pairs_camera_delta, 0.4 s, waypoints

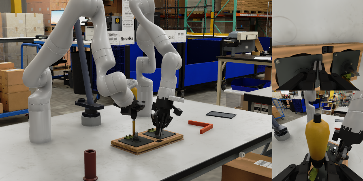R -12 74 1571, 23 31 92, 97 4 -25, 30. L 100 176 1623, -19 98 -1, -68 -14 -72, 4. Camera 1275, 1 -98 -18

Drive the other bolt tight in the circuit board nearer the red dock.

R: position x=+0 y=+6 z=+0 rotation rx=-0.5 ry=-0.1 rz=+0.7 grip=-30 | L: position x=-1 y=+5 z=+3 rotation rx=+0.2 ry=+0.1 rz=+0.0 grip=+4
